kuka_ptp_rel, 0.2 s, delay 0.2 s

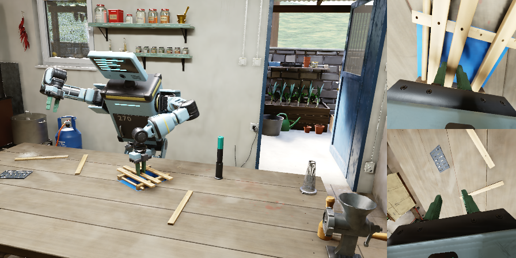R joints 150 70 -89 123 -85 94 142, 462 -331 328, 43 0 -90, -90 0 -43, 48. L joints 127 41 -115 94 -86 70 -68, 545 248 42, 0 1 -100, -87 49 1, 24. Torso joints 364. Base. Camera 1918 852 691, -94 -22 -26, -24 97 3

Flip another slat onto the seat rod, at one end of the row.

L: PTP_REL {A1 1.71, A2 1.66, A3 0.57, A4 2.32, A5 0.50, A6 1.62, A7 0.45}
L: GRIP(0.0)
